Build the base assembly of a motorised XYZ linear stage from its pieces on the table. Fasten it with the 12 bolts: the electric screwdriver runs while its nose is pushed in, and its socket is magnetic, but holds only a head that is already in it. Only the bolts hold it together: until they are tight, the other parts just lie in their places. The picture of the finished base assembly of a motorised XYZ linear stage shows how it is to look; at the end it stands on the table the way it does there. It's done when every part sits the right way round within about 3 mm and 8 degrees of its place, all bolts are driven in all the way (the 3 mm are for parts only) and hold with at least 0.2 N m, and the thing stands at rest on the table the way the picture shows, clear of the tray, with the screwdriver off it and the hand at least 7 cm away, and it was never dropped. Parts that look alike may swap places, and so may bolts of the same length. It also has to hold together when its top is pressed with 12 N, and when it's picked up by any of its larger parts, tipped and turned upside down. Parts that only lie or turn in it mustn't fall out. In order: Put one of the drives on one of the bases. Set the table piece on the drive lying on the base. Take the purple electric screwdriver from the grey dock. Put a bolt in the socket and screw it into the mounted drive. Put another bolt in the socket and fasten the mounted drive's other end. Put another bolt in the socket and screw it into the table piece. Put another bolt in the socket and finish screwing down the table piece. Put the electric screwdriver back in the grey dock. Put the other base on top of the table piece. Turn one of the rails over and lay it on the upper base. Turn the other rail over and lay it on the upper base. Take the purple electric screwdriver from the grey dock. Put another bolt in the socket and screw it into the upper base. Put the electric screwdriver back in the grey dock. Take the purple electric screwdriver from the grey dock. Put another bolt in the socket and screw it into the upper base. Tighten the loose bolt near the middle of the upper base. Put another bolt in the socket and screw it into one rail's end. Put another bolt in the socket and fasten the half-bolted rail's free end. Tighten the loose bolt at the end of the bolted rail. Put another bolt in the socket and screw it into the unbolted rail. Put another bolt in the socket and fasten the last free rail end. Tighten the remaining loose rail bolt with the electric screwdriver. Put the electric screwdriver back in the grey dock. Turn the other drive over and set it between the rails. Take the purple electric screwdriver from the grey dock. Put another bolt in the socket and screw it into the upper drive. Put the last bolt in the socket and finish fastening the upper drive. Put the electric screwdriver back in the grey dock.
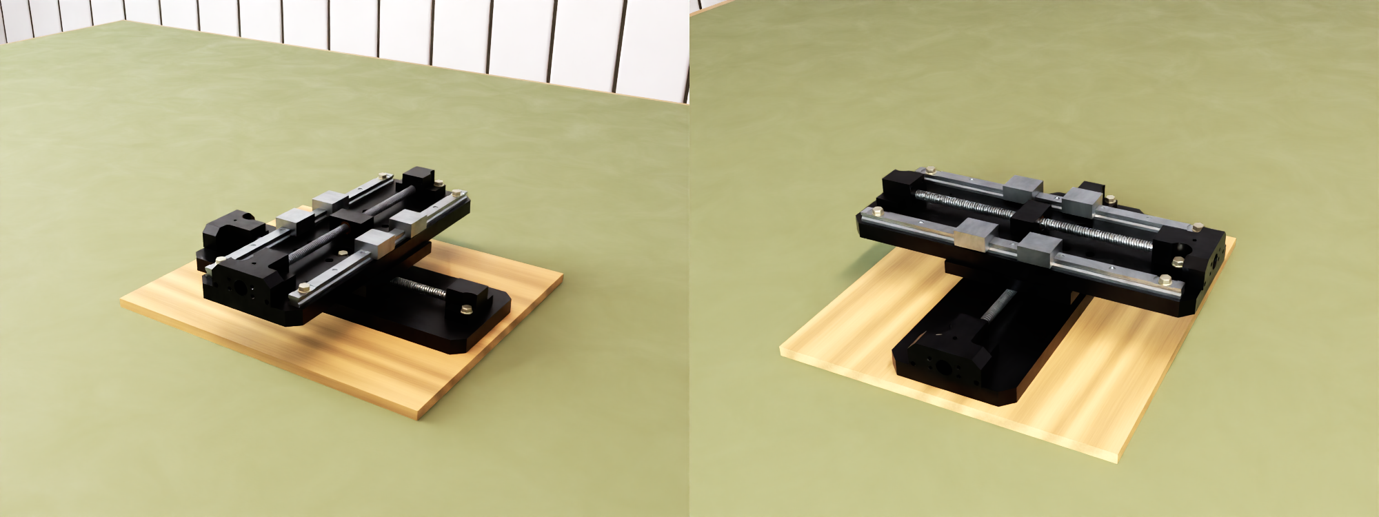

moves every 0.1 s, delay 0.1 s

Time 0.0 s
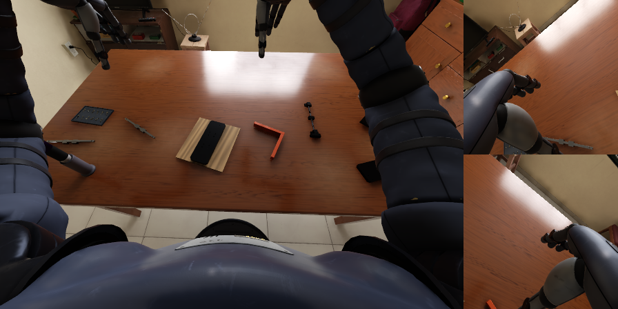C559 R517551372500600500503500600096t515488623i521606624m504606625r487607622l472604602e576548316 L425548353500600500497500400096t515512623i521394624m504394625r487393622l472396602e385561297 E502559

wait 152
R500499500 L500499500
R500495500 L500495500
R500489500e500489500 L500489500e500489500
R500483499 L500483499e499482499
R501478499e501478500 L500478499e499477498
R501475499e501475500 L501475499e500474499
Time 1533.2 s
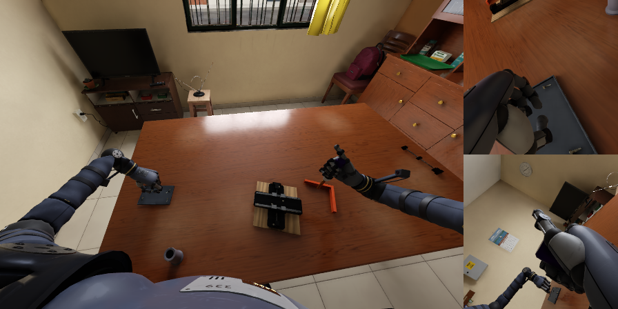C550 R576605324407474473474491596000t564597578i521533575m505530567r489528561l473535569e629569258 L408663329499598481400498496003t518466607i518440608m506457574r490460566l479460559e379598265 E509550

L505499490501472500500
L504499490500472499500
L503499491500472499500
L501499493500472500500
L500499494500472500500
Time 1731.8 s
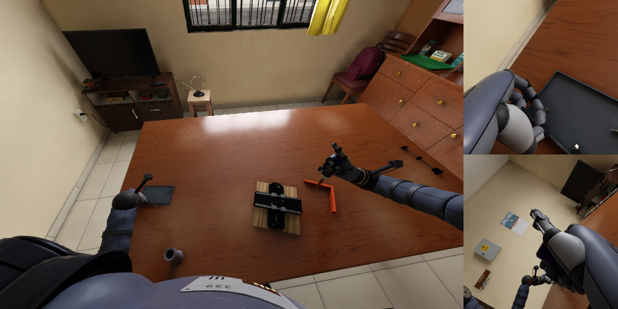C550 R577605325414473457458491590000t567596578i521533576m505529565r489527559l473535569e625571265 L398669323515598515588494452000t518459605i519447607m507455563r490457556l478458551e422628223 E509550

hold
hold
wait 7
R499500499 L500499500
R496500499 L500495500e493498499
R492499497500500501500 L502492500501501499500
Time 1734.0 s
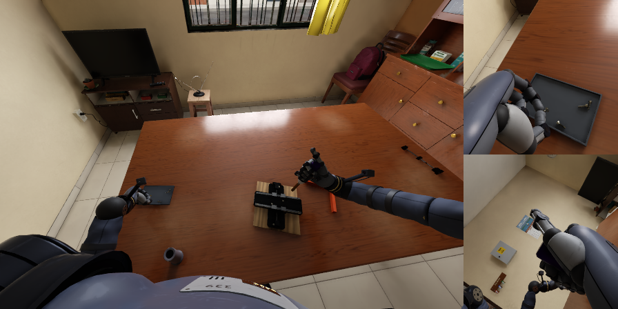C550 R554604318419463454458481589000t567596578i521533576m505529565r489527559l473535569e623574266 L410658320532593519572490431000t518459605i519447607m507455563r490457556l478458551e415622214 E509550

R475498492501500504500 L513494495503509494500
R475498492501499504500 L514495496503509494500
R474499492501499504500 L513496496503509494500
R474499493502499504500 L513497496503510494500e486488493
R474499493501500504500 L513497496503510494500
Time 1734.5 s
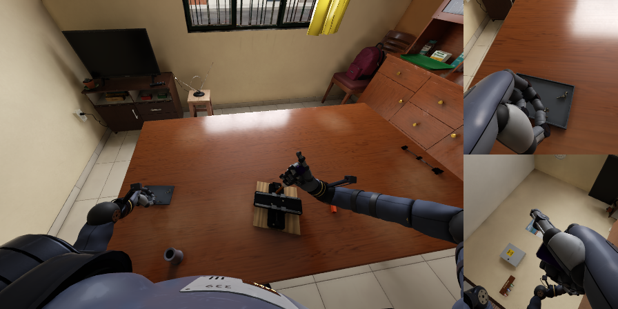C550 R540603314423457453459476588000t567596578i521533576m505529565r489527559l473535569e620579268 L417655318545588517558487419000t518459605i519447607m507455563r490457556l478458551e409617209 E509550

R474499493501500504500 L514498497502509494500
R474499492501499504500 L514498497502509493500
R475499493501499504500e488509509 L514499497502509493500
R475499493501500504500 L513499496502509493500
R474499492501500504500 L513499496501509494500
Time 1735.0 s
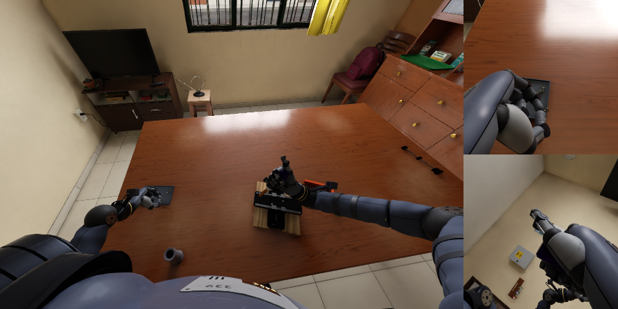C550 R528603310427452451460472587000t567596578i521533576m505529565r489527559l473535569e615585272 L425654316556582513543485411000t518459605i519447607m507455563r490457556l478458551e402612207 E509550

R474499492502499504500 L514500497501510494500
R475500492501499504500 L515501497501510493500
R475500492501500504500 L514501497500509493500
R475499491501500504500 L514500497500509493500
R476499491501499504500 L514500497501509493500
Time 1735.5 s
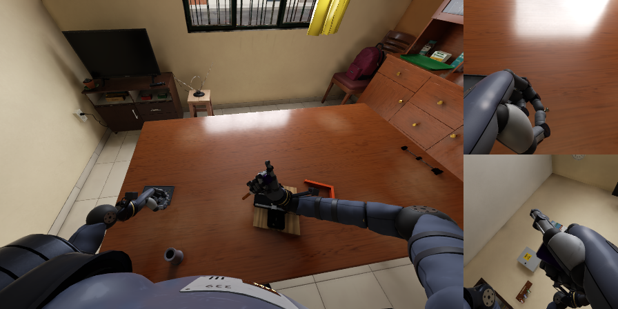C550 R515603306432447450462467586000t567596578i521533576m505529565r489527559l473535569e607592275 L433654314567574503524482405000t518459605i519447607m507455563r490457556l478458551e396609209 E509550

R476500492501499504500e482512508 L513500497501509494500
R476500493501500504500 L514501497500510494500
R475500493501500504500 L515501497499510493500
R474499493501499504500 L514501497499509493500
R474499492501499505500 L514501497499509494500
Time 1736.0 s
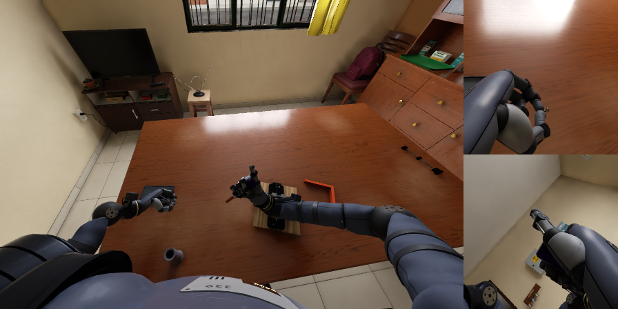C550 R500602301438442448464462585000t567596578i521533576m505529564r489527559l473535569e598599278 L442654312576565490503481402000t518459605i519447607m507455563r490457556l478458551e392608214 E509550

R474499491501499504500 L515501497499509494500
R474499492501500504500 L515501497499509494500
R474498493501500504500e475510505 L515501497498510494500
R476499493501500504500 L514500497498510494500
R480502494501499503500 L514500498498509494500
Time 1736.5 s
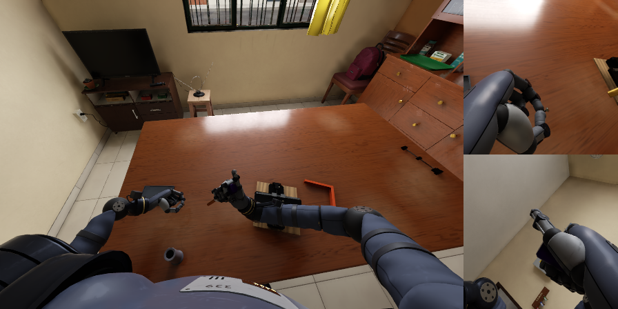C550 R488602298443438446466459584000t567596578i521533576m505529564r489527559l473535569e585606280 L449654310579557476486479403000t518459605i519447607m507455563r490457556l478458551e391610221 E509550

R486506496501499503500 L514501498498509494500
R493508498 L515500498497509494500
R498509499 L516500498497509494500
R500507499 L516500497497510494500
R499505499 L515499497497509494500
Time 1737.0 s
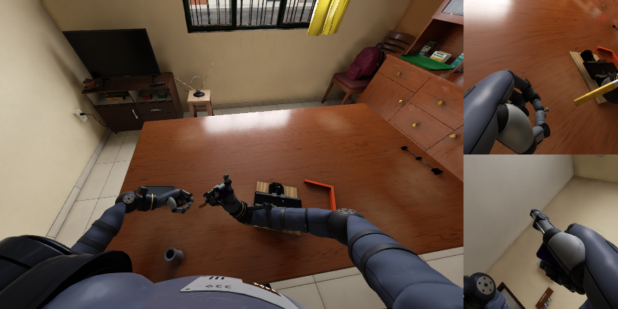C550 R482606296446436445467456584000t567596578i521533576m505529564r489527559l473535569e577610280 L458654308579545459465478409000t518459605i519447607m507455563r490457556l478458551e392614229 E509550

R499503500 L514499498498508495500
R500502500 L512499498498508496500
L510500498498506496500
L507500498498504497500
L505500498499503498500
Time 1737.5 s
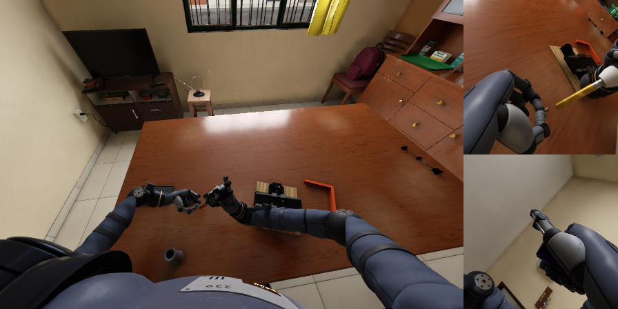C550 R482607296446436445467456584000t567596578i521533576m505529564r489527559l473535569e576611279 L464654306576536446451477416000t518459605i519447607m507455563r490457556l478458551e395617236 E509550

L503500500
L502500500500501500500
hold
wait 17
L500499500500499500500
L500499500501498500500
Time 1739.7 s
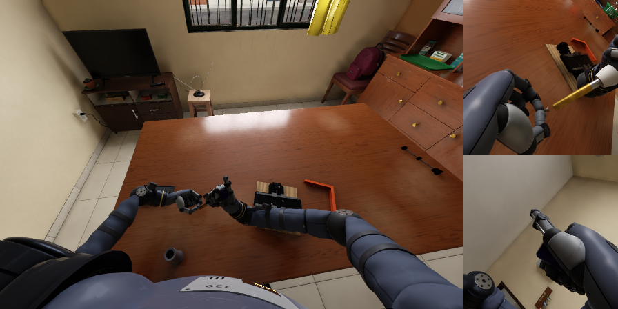C550 R482607296446436445467456584000t567596578i521533576m505529564r489527559l473535569e576611279 L465653306575535444449477417000t518459605i519447607m507455563r490457556l478458551e396618238 E509550

L500500499503496500500
L500500499504495499500
L500499499505493499500
L500499499506491499500
L499500499506490499500
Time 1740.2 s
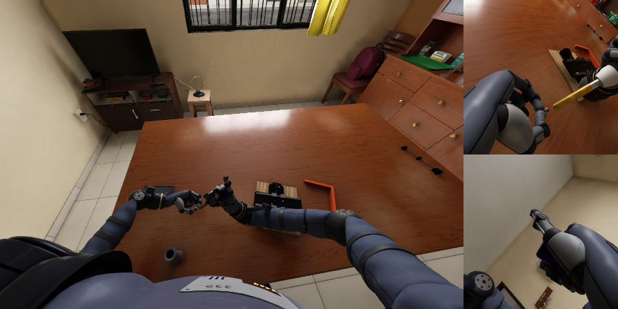C550 R482607296446436445467456584000t567596578i521533576m505529564r489527559l473535569e576611279 L465653306579537450454481413000t518459605i519447607m507455563r490457556l478458551e397618233 E509550

L499500499507490499500
L500500499507490499500
L500499499508490499500
L500500498508489498500
L500500498507489498500
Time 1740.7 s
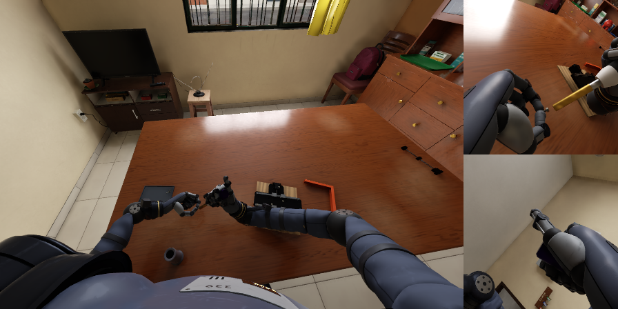C550 R482607296446436445467456584000t567596578i521533576m505529564r489527559l473535569e576611279 L465653307587541473472495404000t518459605i519447607m507455563r490457556l478458551e402618221 E509550

L500500498507489499500
L500499499507490499500
L500500499507491499500
L500500499506491499500
L501500499506491499500t501495497
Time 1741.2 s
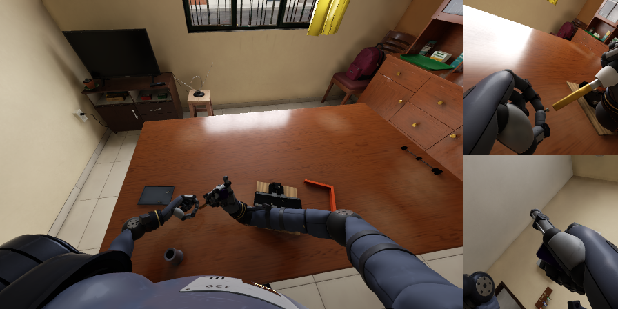C550 R482607296446436445467456584000t567596578i521533576m505529564r489527559l473535569e576611279 L465653307591541495491509401000t518459605i519447607m507455563r490457556l478458551e412619209 E509550

L501500499506491499500
L501500499505492499500e513499489
L501500499505493499500e507498491
L500500500504494499500
L500500499503495499500e506498495
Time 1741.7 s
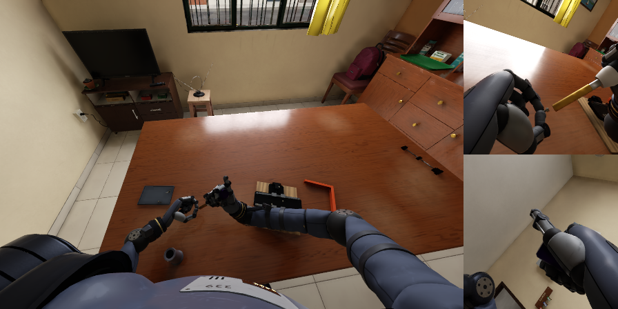C550 R482607296446436445467456584000t567596578i521533576m505529564r489527559l473535569e576611279 L465653307591539513506519402000t518459605i519447607m507455563r490457556l478458551e420618202 E509550

L500500499502497499500
hold
hold
hold
hold
hold
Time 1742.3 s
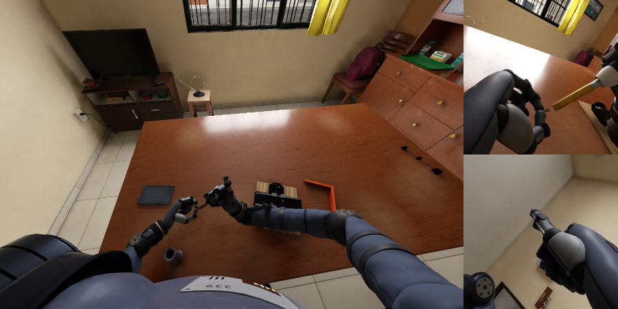C550 R482607296446436445467456584000t567596578i521533576m505529564r489527559l473535569e576611279 L465653307591537519511522403000t518459605i519447607m507455563r490457556l478458551e423618200 E509550

hold
hold
hold
Li500504498
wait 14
L500500499501500498500e498500501
L500501499501501496500
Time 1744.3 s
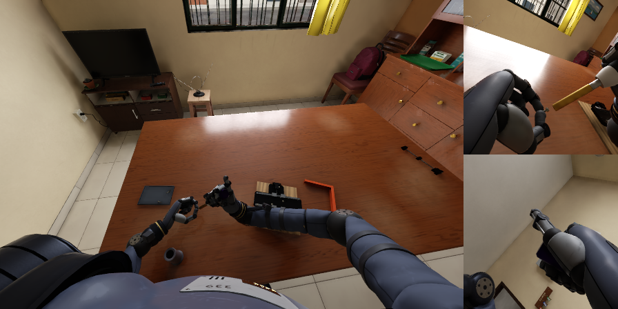C550 R482607296446436445467456584000t567596578i521533576m505529564r489527559l473535569e576611279 L465653307591537519511522403000t518459605i519447607m507455563r490457556l478458551e423618200 E509550

L501501499501502495500e498502504
L502499500503502494500e498503506
L502498500504502494500
L502498499503502495500e497503506
L502497499502502496500
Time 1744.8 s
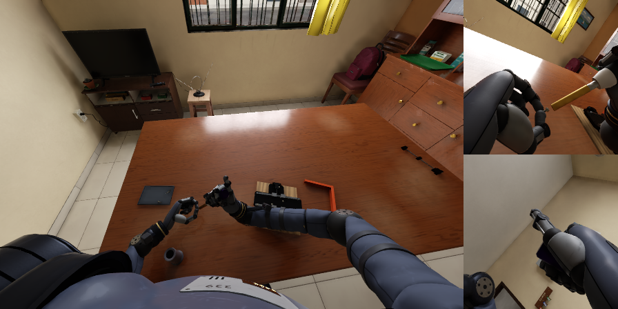C550 R482607296446436445467457584000t567596578i521533576m505529564r489527559l473535569e576611279 L466653307594528518511525404000t518459605i519447607m507455563r490457556l478458551e422619202 E509550

L501498500501502497500e493500505
L501498501
L501498500
hold
L501500500
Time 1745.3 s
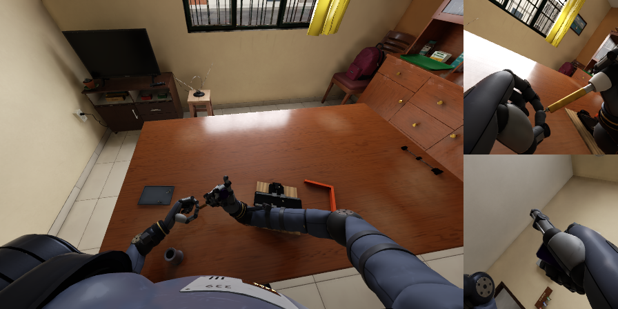C550 R482607296446436445467456584000t567595578i521533576m505529564r489527559l473535569e576611279 L467651307596524516509526404000t518459605i519447607m507455563r490457556l478458551e420619204 E509550

L501500500
L501500500
L501500500
hold
L501499500499499502500
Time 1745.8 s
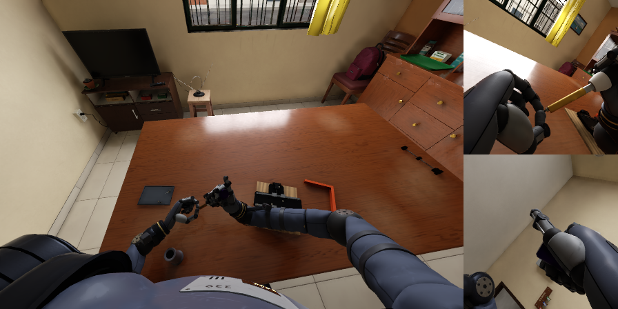C550 R482607296446436445467456584000t567595578i521533576m505529564r489527559l473535569e576611279 L467651307596524516509526404000t518459605i519447607m507455563r490457556l478458551e420619204 E509550

L501499500498498504500
L501499499497497505500
L500499499497497506500
L500499499497497506500
L499499499497498505500
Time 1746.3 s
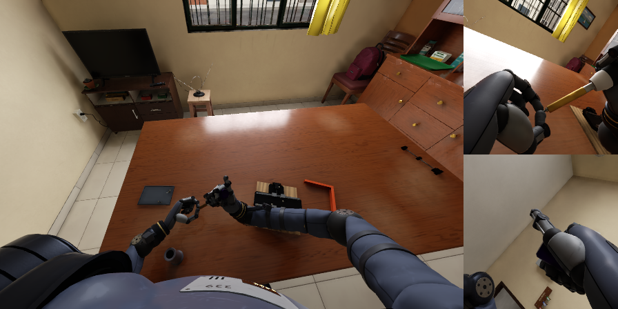C550 R482607296446436445467456584000t567595578i521533576m505529564r489527559l473535569e576611279 L467652307593531518511523403000t518459605i519447607m507455563r490457556l478458551e418617202 E509550

L499499499497500504500
L500499499497502502500
L500500500497504501500
L500500501497505501500
L500499501495507501500
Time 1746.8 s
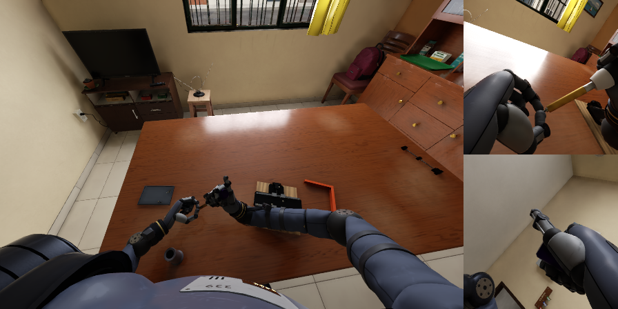C550 R482607296446436445467456584000t567595578i521533576m505529564r489527559l473535569e576611279 L467652307592537515509518402000t518459605i519447607m507455563r490457556l478458551e411615202 E509550

L500499500494508500500
L500499501494509500500
L500500501494509501500
L500500501494509501500
L501499500494509501500
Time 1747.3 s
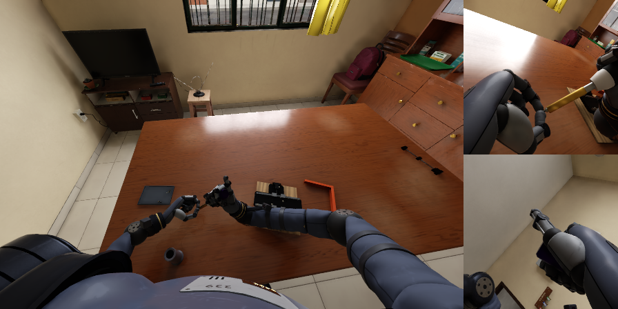C550 R482607296446436445467456584000t567595578i521533576m505529564r489527559l473535569e576611279 L467652306592539497494508401000t518459605i519447607m507455563r490457556l478458551e399612212 E509550

L501499500494509501500
L500499501494509501500
L500500501494510501500
L500500501494510501500
L501499501494509501500
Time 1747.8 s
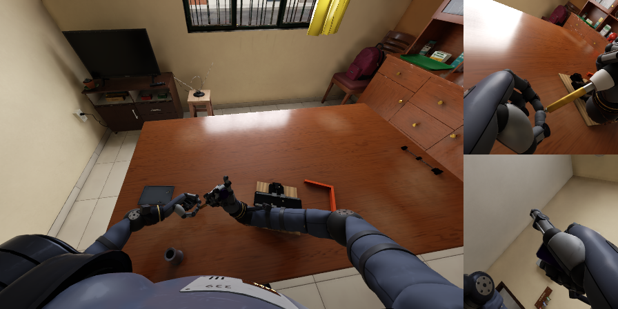C550 R482607296446436445467456584000t567595578i521533576m505529564r489527559l473535569e576611279 L467651306589539477477497403000t518459605i519447607m507455563r490457556l478458551e390610223 E509550

L501499501494509501500
L501499500494509501500
L501500500494509501500
L501500501494509501500
L501500501494509501500
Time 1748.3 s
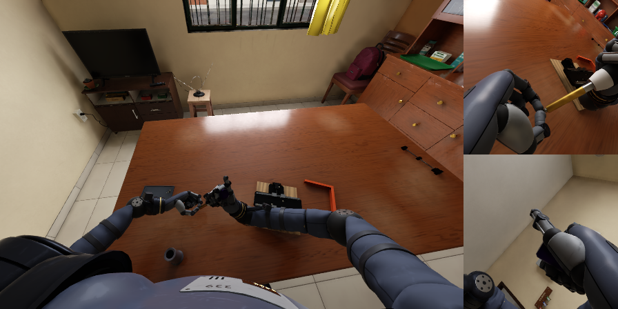C550 R482607296446436445467456584000t567595578i521533576m505529564r489527559l473535569e576611279 L467651306583536458461485409000t518459605i519447607m507455563r490457556l478458551e385609235 E509550

L500500500494509502500
L500500500494509501500
L501500500494509501500
L501500500494509501500
L501499500495509501500
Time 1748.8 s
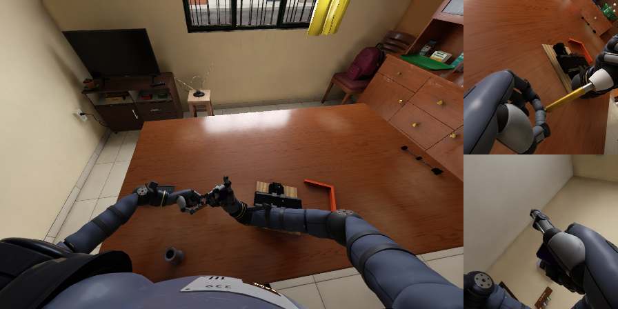C550 R482607296446436445467456584000t567595578i521533576m505529564r489527559l473535568e576611279 L467651305574532441447475419000t518459605i519447607m507455563r490457556l478458551e385609245 E509550

L501499501494509501500
L500499501494510501500
L500500501494510501500
L501500501494509501500
L501500500494509501500
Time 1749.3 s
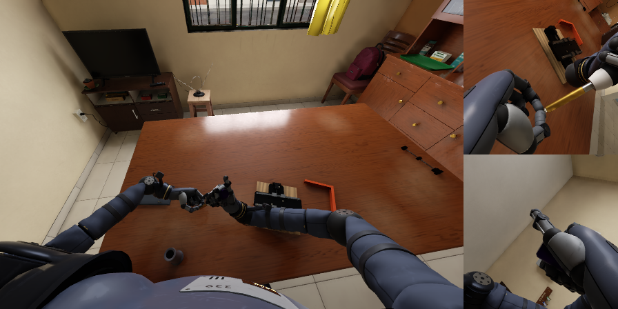C550 R482607296446436445467456584000t567595578i521533576m505529564r489527559l473535568e576611279 L467651305562525426434466433000t518459605i519447607m507455563r490457556l478458551e387610256 E509550

L501499500494509501500
L501499500494509501500
L501500501495509501500
L501500501495509501500
L501500500494509501500
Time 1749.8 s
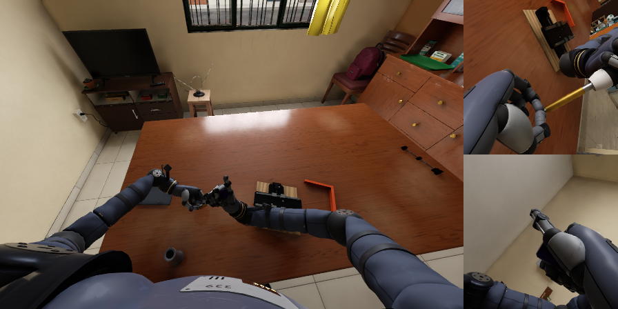C550 R482607296446436445467456584000t567595578i521533576m505529564r489527559l473535568e576611279 L466651305549517414425458449000t518459605i519447607m507455563r490457556l478458551e392612265 E509550

L501500500494509501500
L501500500496506501500e505499514
hold
hold
L499501499
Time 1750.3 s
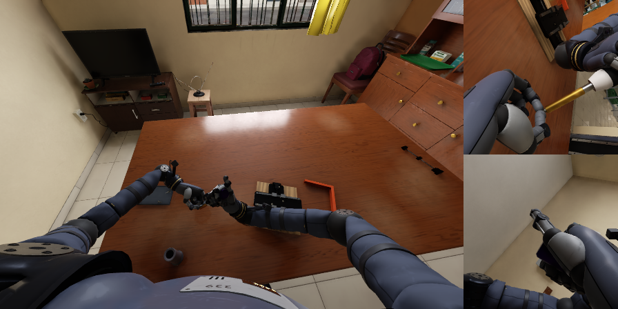C550 R482607296446436445467457584000t567595578i521533576m505529564r489527559l473535568e576611279 L466651305538510408420453462000t518459605i519447607m507455563r490457556l478458551e395612272 E509550

L498503500
L498505501i501504499
L498505501
L497505500
L496504500t500494496
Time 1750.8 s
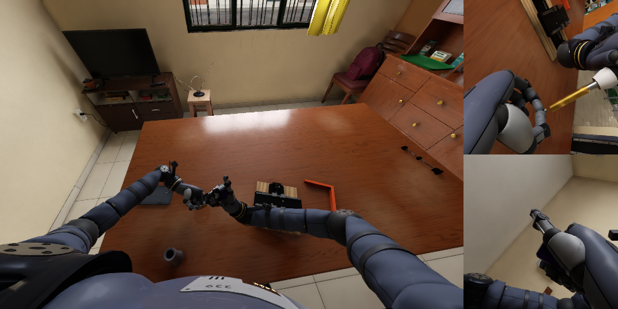C550 R482607296446436445467457584000t567595578i521533576m505529564r489527559l473535568e576611279 L465652305538511408420453462000t518460606i519447607m507455563r490457556l478458551e396612272 E509550

L497504500
L498503500
hold
hold
L500500499
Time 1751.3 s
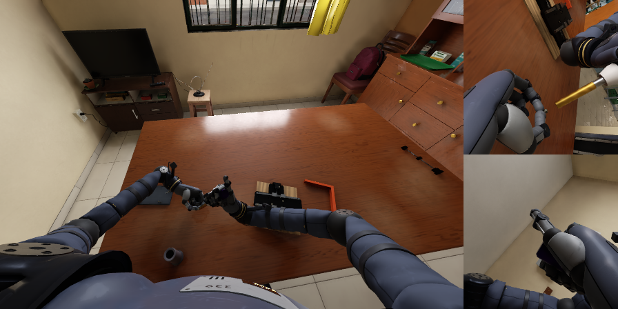C550 R482607296446436445467457584000t567595578i521533576m505529564r489527559l473535568e576611279 L464654305538511408420453462000t518459606i520447607m507455563r490457556l478458551e396612272 E509550

hold
hold
Li500504498
L500500500501499499500
L500499500502497499500
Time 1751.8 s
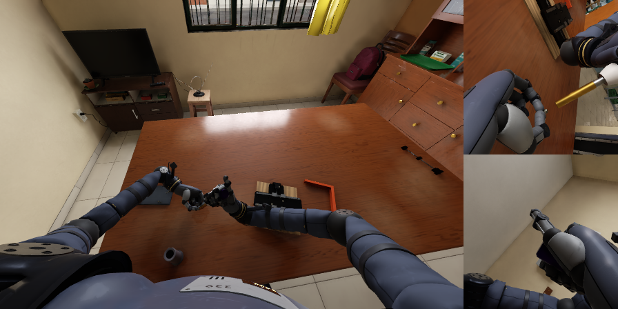C550 R482607296446436445467456584000t567595578i521533576m505529564r489527559l473535568e576611279 L464654305538511408420453462000t518459605i519447608m507455563r490457556l478458551e396612272 E509550

L499499500504495499500
L499499500505494500500
L500500499505493500500
L500499499505491499500t502494496
L500499499506490499500
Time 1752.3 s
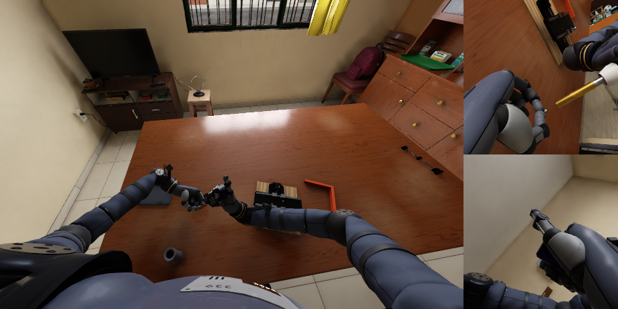C550 R482607296446436445467456584000t567595578i521533576m505529564r489527559l473535568e576611279 L464654305546517413424457452000t517459605i519447608m507455563r490457556l478458551e392612267 E509550

L499499499508489499500
L499499499509488499500
L499499499508488499500
L500499499508487499500
L500499499509487498500
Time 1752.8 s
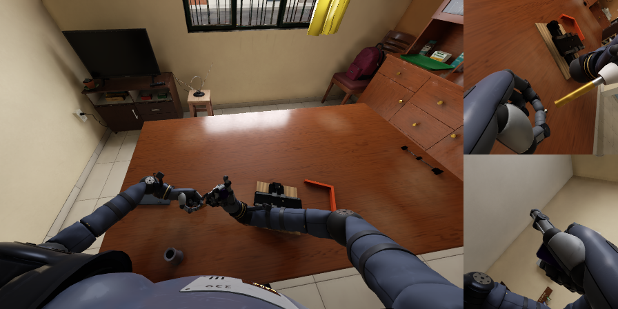C550 R482607296446436445467456584000t567595578i521533576m505529564r489527559l473535568e576611279 L464654305563527427435466432000t518460606i519447608m507455563r490457556l478458551e386609256 E509550

L500499498509487498500
L500499498508487499500
L500499499508487499500
L500499499509488499500
L500499499509488498500
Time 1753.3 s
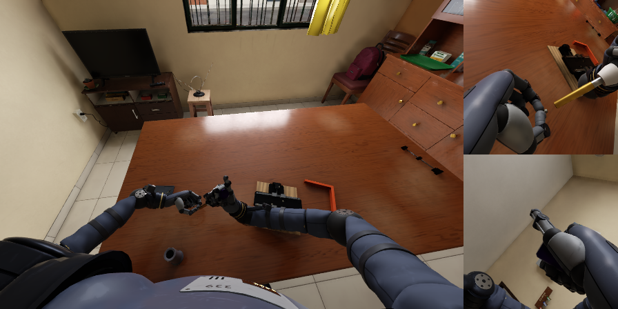C550 R482607296446436445467456584000t567595578i521533576m505529564r489527559l473535568e576611279 L465654306577535447451478415000t518460606i519447608m507455563r490457556l478458551e384608242 E509550

L500498499509488498500
L500498499508488499500e506500474
L500499499508488499500
L500500499508488499500
L500500499507489498500
